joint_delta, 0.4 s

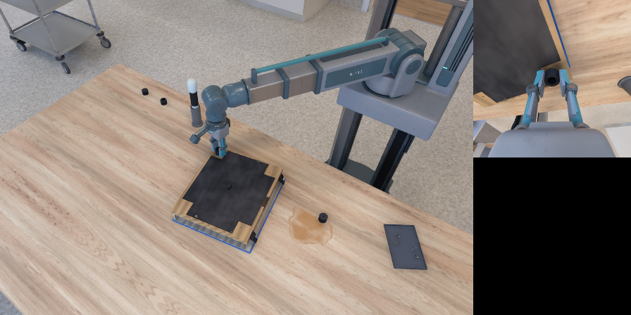R joints 35 88 88 94 0 -88 155, 578 -366 88, -1 0 -100, -17 -99 0, 26. Torso joints 605. Base. Camera 1217 200 1032, -52 -40 -76, -59 81 -2

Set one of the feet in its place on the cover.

R499493500500500507501474 B500500500
